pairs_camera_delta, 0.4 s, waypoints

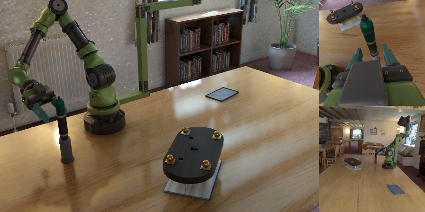R -354 29 1276, 70 64 -33, -63 33 -70, 62. Camera 718, -2 -91 -42

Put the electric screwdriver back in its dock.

done
